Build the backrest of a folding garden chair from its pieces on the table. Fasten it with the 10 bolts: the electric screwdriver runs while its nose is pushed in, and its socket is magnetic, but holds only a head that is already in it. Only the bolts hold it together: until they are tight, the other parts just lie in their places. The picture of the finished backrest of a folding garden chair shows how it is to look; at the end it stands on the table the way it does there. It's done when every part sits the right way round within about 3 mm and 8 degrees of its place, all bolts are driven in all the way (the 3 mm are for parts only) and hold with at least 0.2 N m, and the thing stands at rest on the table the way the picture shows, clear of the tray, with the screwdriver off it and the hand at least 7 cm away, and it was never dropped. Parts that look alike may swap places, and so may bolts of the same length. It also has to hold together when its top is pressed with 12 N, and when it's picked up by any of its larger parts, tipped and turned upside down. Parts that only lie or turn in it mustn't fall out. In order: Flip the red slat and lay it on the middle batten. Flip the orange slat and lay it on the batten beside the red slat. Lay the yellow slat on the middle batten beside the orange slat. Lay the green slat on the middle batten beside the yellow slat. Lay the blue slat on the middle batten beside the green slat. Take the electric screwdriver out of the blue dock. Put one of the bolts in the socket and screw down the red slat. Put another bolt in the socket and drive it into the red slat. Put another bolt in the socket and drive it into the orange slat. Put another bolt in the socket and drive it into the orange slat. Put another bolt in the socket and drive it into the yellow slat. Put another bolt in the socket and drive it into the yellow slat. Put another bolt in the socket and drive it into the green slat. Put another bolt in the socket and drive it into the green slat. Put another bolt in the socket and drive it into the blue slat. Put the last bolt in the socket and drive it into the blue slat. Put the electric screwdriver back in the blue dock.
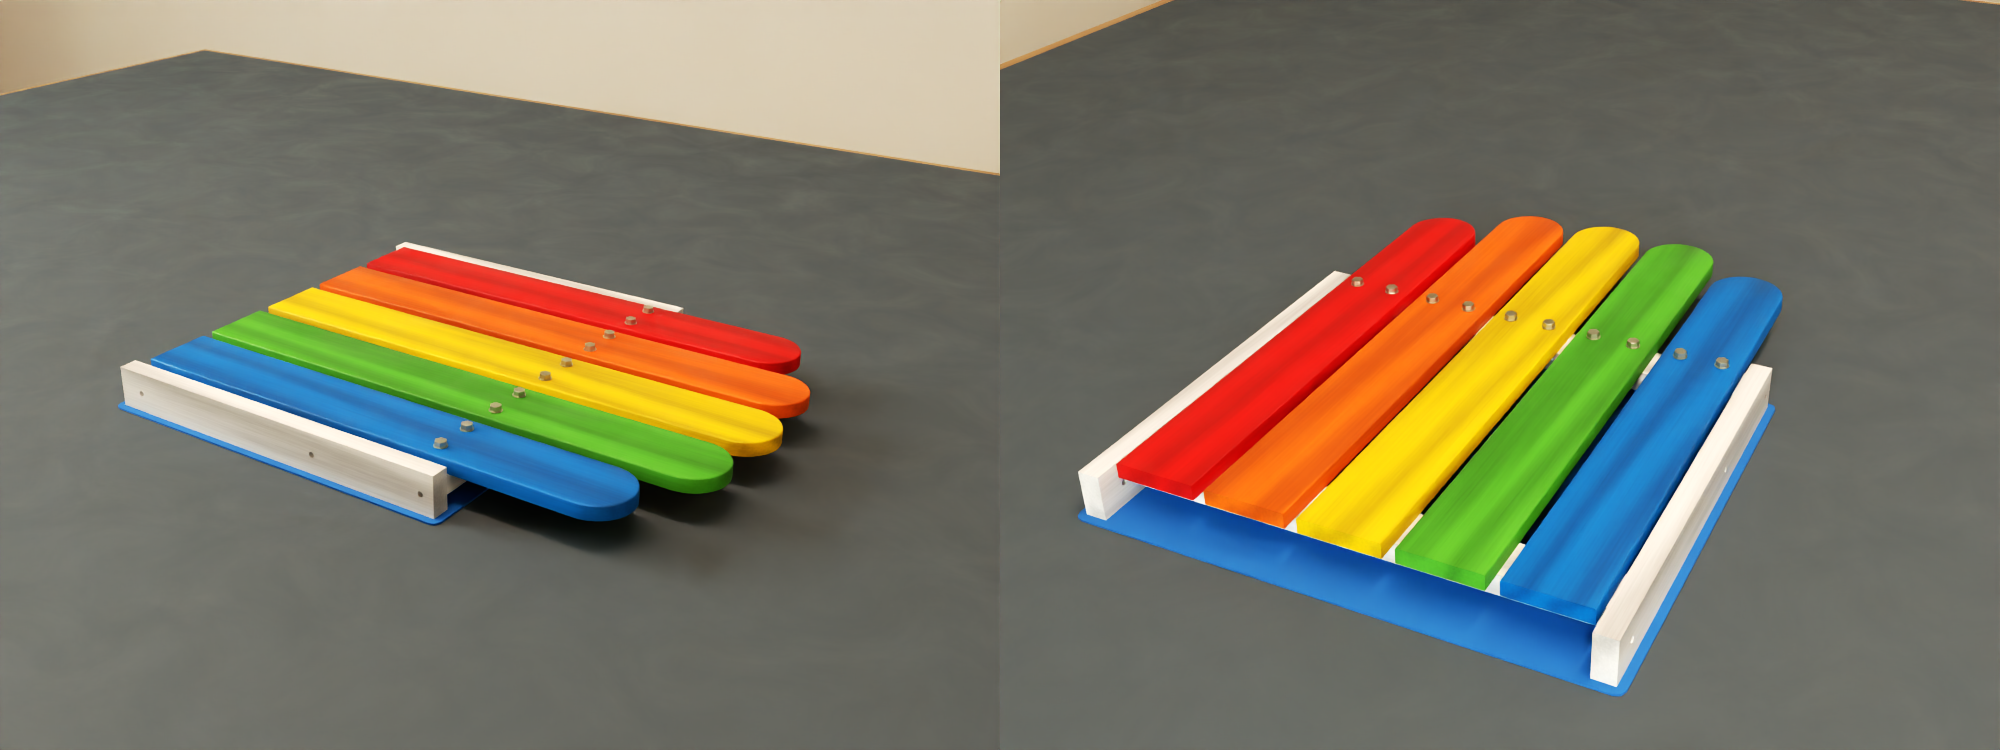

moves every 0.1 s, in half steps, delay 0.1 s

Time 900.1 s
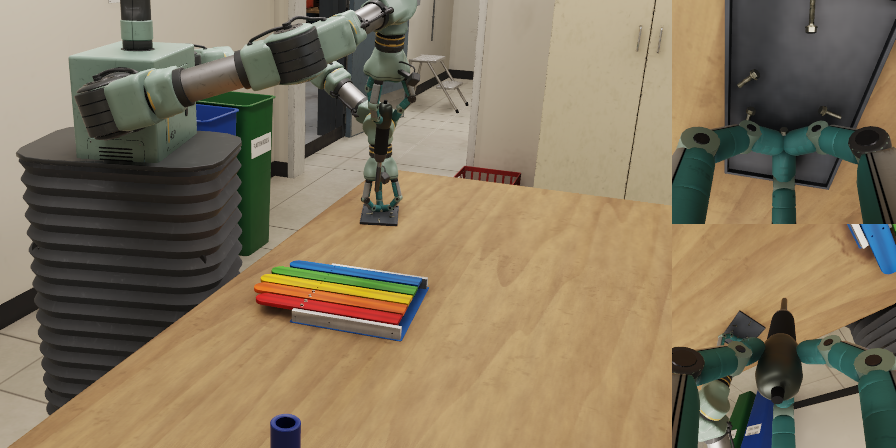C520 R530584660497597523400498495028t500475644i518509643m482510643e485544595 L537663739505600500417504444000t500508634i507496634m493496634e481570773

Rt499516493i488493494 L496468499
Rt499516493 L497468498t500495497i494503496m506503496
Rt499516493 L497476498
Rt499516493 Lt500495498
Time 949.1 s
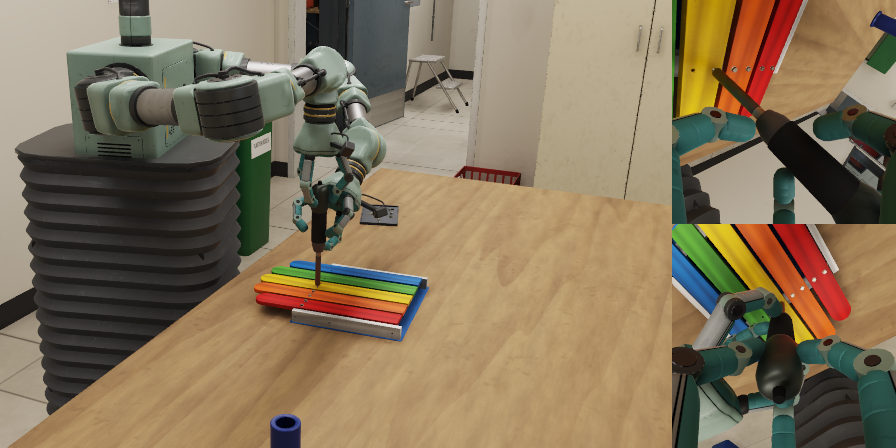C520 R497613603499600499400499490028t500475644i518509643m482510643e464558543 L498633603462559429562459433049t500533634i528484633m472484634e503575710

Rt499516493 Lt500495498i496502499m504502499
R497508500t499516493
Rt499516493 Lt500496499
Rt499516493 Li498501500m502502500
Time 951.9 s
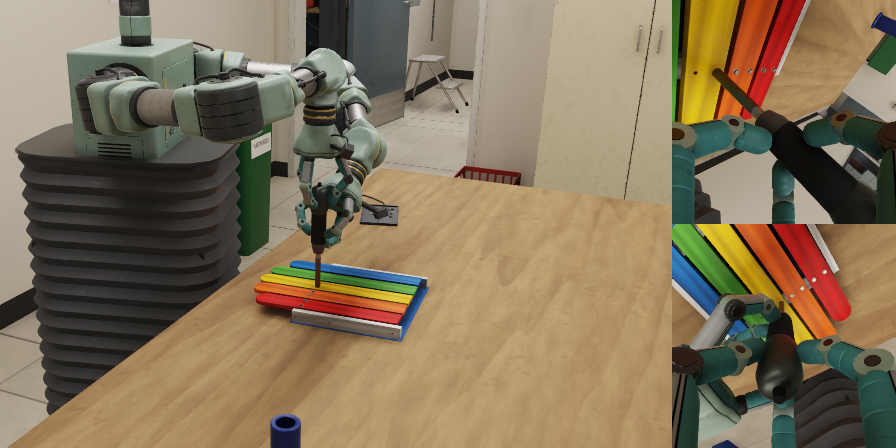C520 R497614603499600499400499490028t500475644i518509643m482510643e464559542 L498634604462559429562459433028t500525632i516490629m481489632e503575710

Rt499515494 Li501500503
Rt499515494
Rt499516493i484494493m512485491 Lm507508493
Ri482496492 L496498502
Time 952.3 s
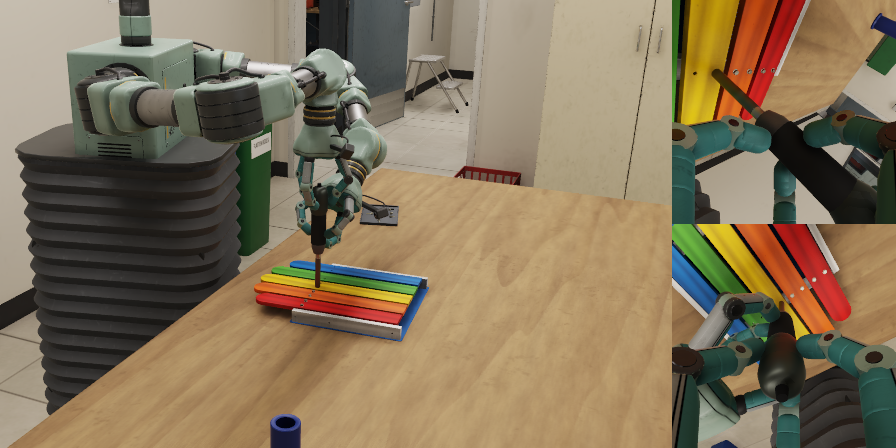C520 R497614603499600499401499490028t500475644i521508643m486512642e464559542 L498634604462559429562459433029t500525632i517491630m481489632e503575710

hold
Rm511484491 Lt500493495i500499502
R497506500 L497500500
Ri484494493 Lt500492495
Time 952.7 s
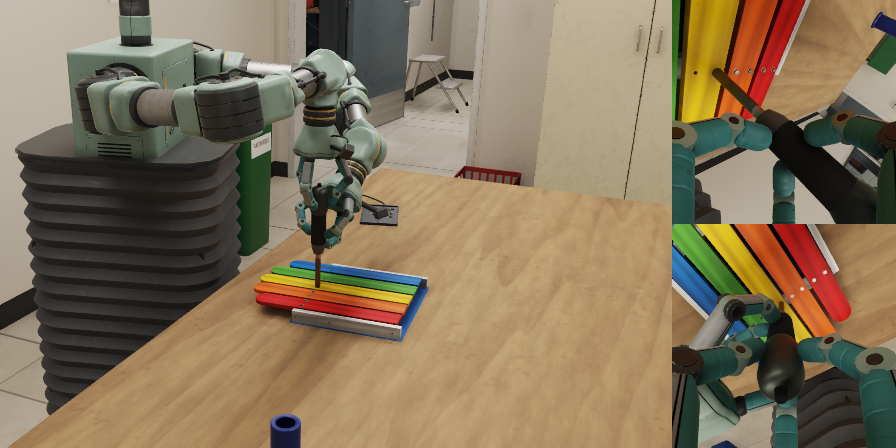C520 R497614603499600499401499490028t500475644i519509643m484512642e464559542 L498634604462559429562459433029t500525632i518491630m481489632e503575710

Lm507509493
R497506500 L497500500
Ri484495493m512484491
L497502500i499498502
Lt500491494m507510493
hold
Ri483495493m511483491
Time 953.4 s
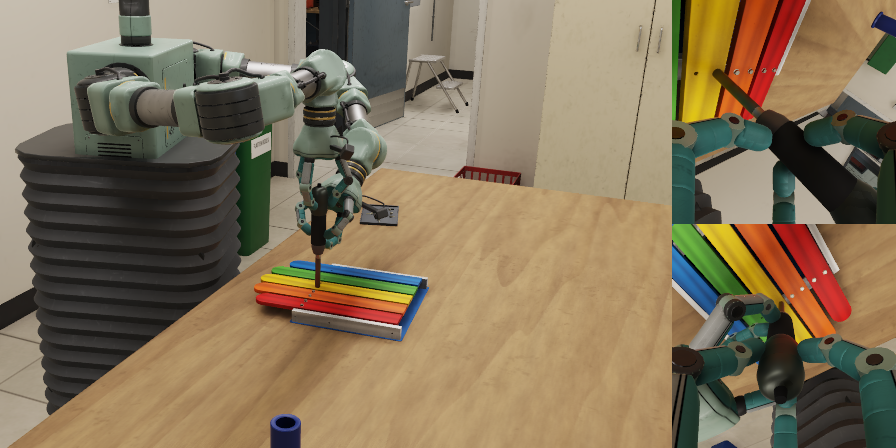C520 R497614603499600499401499490028t500475644i519509643m484511642e464559542 L498634604462559429562459433029t500525632i517491630m481489631e503575710

hold
hold
hold
hold
hold
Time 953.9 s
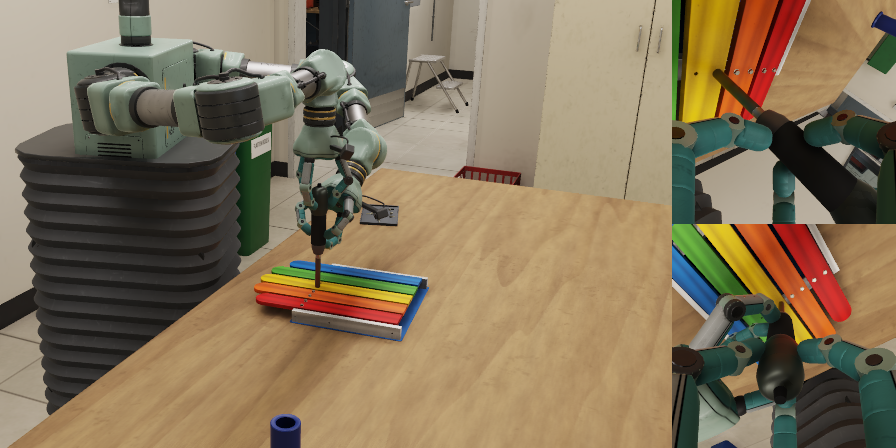C520 R497614603499600499401499490028t500475644i519509643m483511642e464559542 L498634604462559429562459433029t500525632i517491630m481489631e503575710

R497508500
hold
Rm511483491
hold
Ri483496493
hold
Rm511482491
Ri484495493
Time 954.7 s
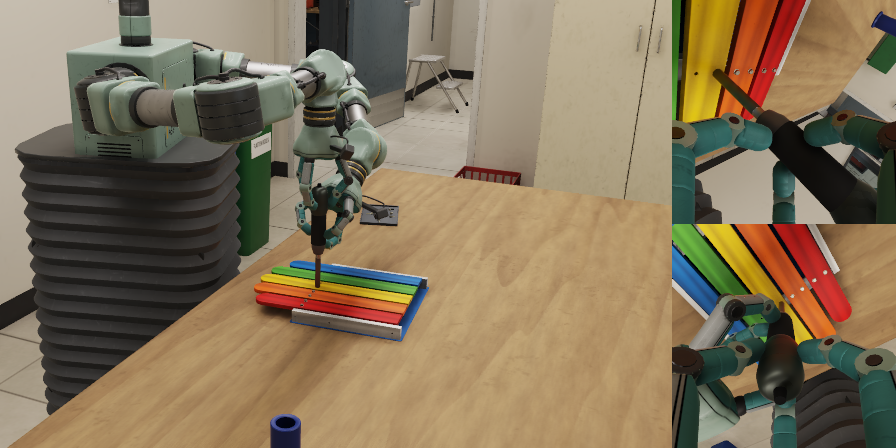C520 R497614603500600499401499490028t500475644i518510643m483511642e464559542 L498634604462559429562459433029t500525632i518492630m481489631e503575710

R497506500 Lt500494496i499498501m505506496
Lt500499499i499500500m501501499
R497504500 L497502500t500501500i501499500m499500500
L498504503t500503500i502498500m498499500
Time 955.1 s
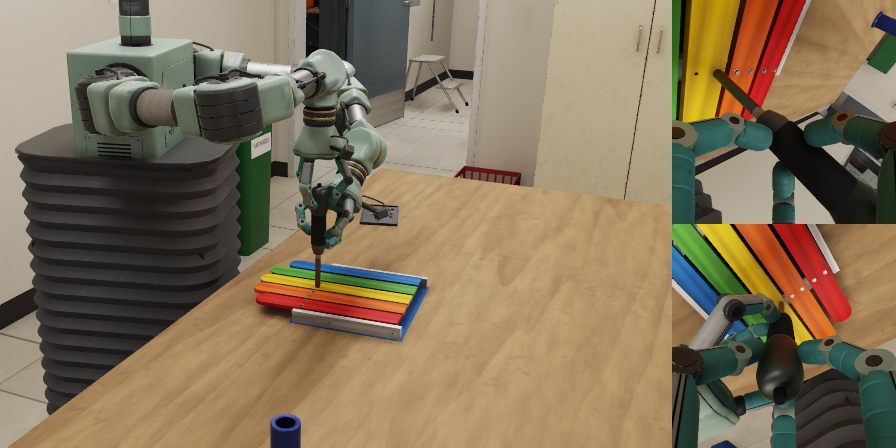C520 R497614603499600499401499490028t500475644i517511643m482510643e464559542 L498634604462559429562459433029t500526632i518492629m481488631e503575710

R497502500m513484491 L497510500t500501500i501499500m499500500
Ri487493493 L497518500t500502500i502499501m498499501
R496500502i489492494m516486491 L497526498t500506500i507496501m494497501
Ri490491494m517487491 L495530497t500508505i514491512m487493511
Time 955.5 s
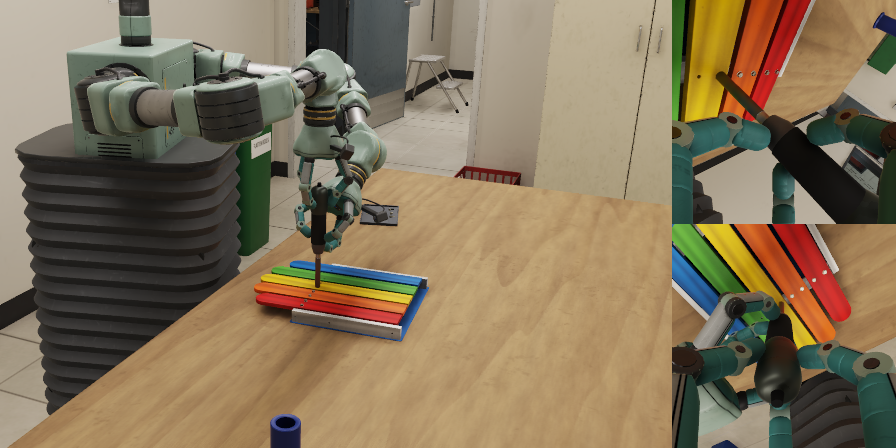C520 R497614603499600499401499490028t500475644i514512642m478508643e464559542 L498637604462559429562459433033t500528632i519491630m479487631e503578709

L493530495t500516513i517489515m484491514
R497502500i490491494 L495528497t500521513i521487513m478488512
R497500500m518488491 L497522498t500522508i521487507m480489506
Ri490490494 L497516500
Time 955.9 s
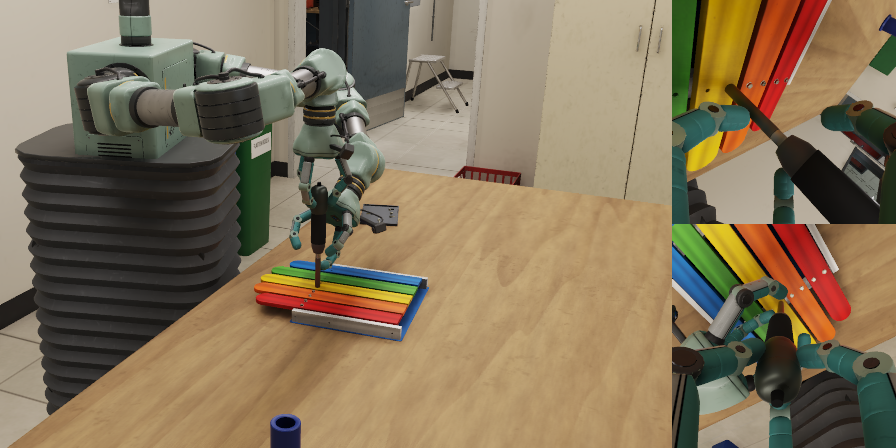C520 R497614603499600499400499490028t500475644i515511642m479508643e464559542 L497642603462559429562459433079t500548645i540478645m459476646e502582708

R497498500t499516493 L497508500
R497494500t499516493 L499504502t500504500
R496490502t499516493m517488490 Lt500502500
R496484502t499516493 L498498503
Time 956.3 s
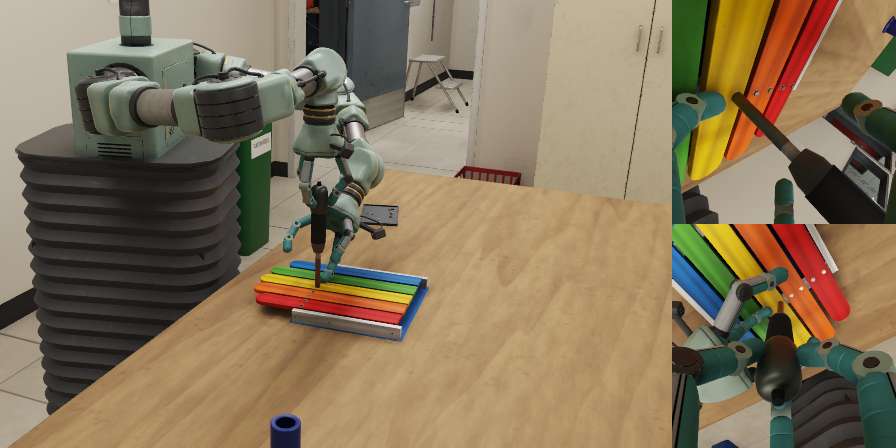C520 R497613603499600499400499490028t500475644i516511643m479509643e464558542 L497644602462559429562459433103t500559647i551471647m448470647e502583707

R494478501t499516493i489490493m517488490 L498496503t500493500i496502500m504502500
R491466499t499516493 L500492507
R490464497t499516493 L502486514t500488500i491505500m510505500
R490468500t499516493 L510484524i490506500m510506500
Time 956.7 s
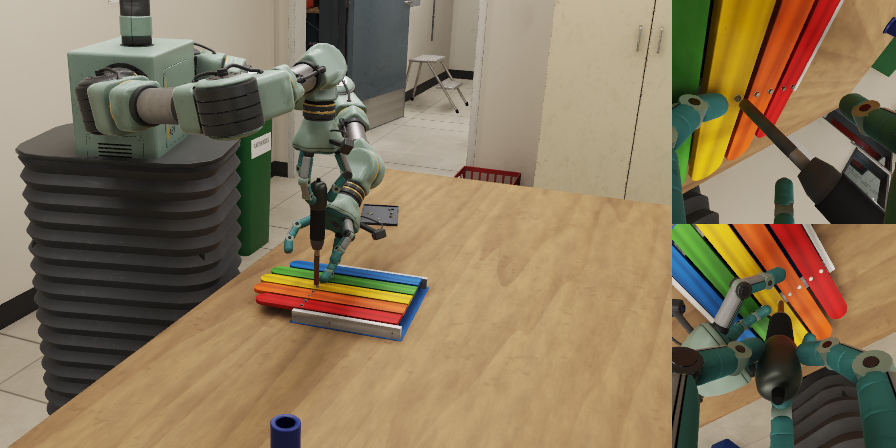C520 R497611602499600499400499490028t500475644i516510643m480509643e463556542 L497644603462559429562459433096t500555647i548472647m451472647e502583708

R493476500t499516493m517489491 L516484533t500494500i490506498m510506498
Rt499516493 L519486538t500495499i490506492m510506493
Rt499516493i489490493 L517486539t500490493i490506488m510506489
Rt499516493m517488490 L514488532t500488489i496503494m505503494
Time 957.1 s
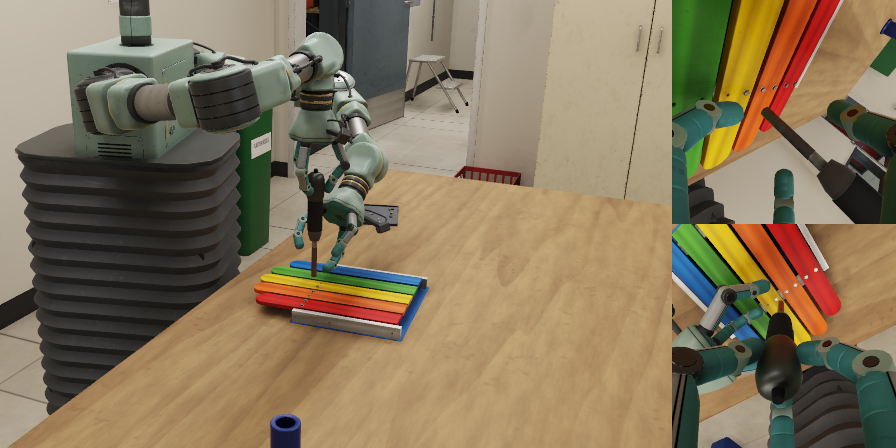C520 R495607602499600499400499490028t500475644i517510643m481510643e462554542 L500642608462559429562459433067t500545646i534480642m465480642e503581714

R498496503t499516493 L508492523t500491491i496502494m504502494
Rt499516493 L502494514t500497495m503501496
Rt499516493
Rt499517493 Lt500500499
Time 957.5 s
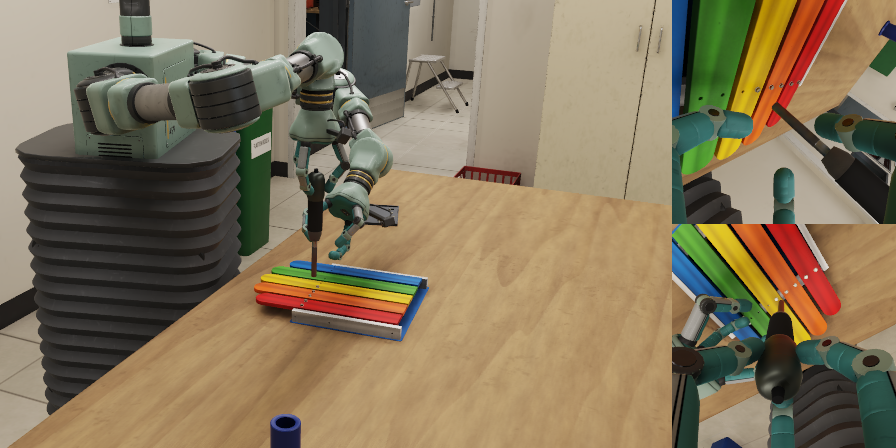C520 R495607602499600499400499490028t500474644i517509643m481510643e462554542 L502641612462559429562459433051t500534636i529483634m471483634e503581716

Rt499517493 Lt500499500m500501500
Rt499517493 Lt500499502i496503498m504503498
Rt499517493 Lt500496501i493505497m507504497
Rt499517492m517489490 Lt500499498i501500500m499499500
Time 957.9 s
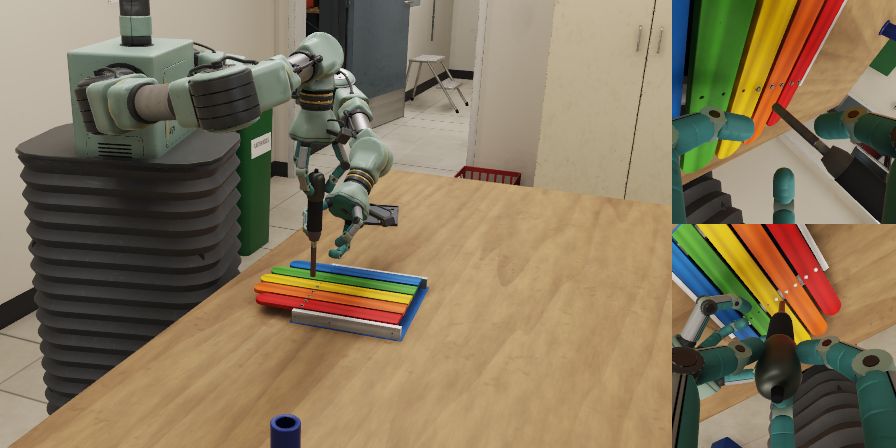C520 R495607602499600499400499490028t500474645i517509643m481509643e462554542 L502641612462559429562459433048t500534636i527485633m473485633e503581716

Rt499517492
Rt499517492
Rt499517492 Lm498499501
Rt499517492
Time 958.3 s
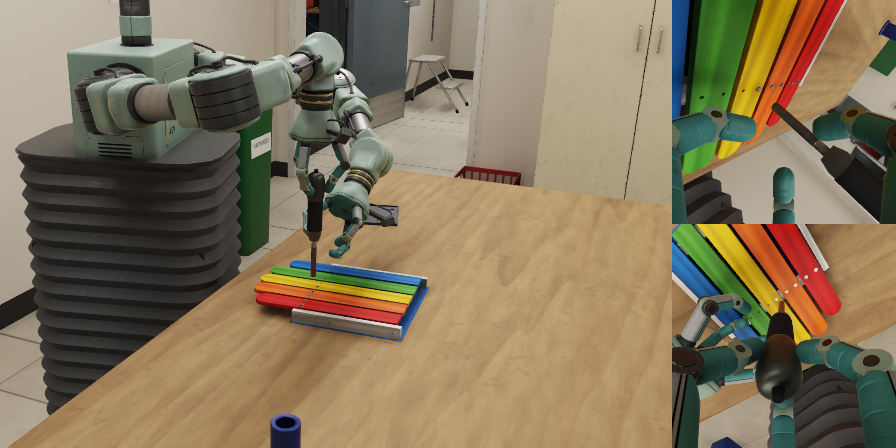C520 R495607602499600499400499490028t500475644i518509643m481510643e462554542 L502641612462559429562459433050t500533634i529484633m472483634e503581716

Rt499517492
Rt499516492
Rt499516492
Rt499516493
Rt499516493
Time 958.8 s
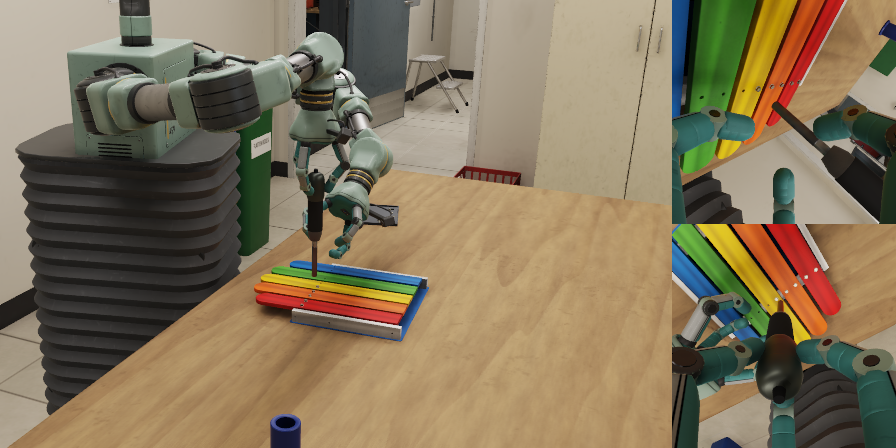C520 R495607602499600499400499490028t500475644i518509643m481510643e462554542 L502641612462559429562459433050t500533634i529484633m471483634e503581716

Rt499516493
Rt499516493
Rt499516493
Rt499516493
Rt499516493i488491493
Rt499516493
Rt499516493
Rt499516493
Rt499516493
Rt499516493
Rt499516493
Rt499516493m516488490
Rt499516493
Rt499516493
Rt499516493
Rt499516493
Rt499516493
Rt499516493i488492493
Rt499516493
Rt499516493
Rt499516493
Rt499516493
Rt499516493
Rt499516493
Rt499516493
Rt499516493
Rt499516493
Rt499516493m516487490
Rt499516493
Rt499516493
Rt499516493
Rt499516493
Rt499516493
Rt499516493
Rt499516493
Rt499516493
Rt499516493
Rt499516493
Rt499516493
Rt499516493
Rt499516493
Rt499516493
Rt499516493
Rt499516493
Rt499516493
Rt499516493
Rt499516493
Rt499516493
Rt499516493
Rt499516493
Rt499516493m517488490
Rt499516493
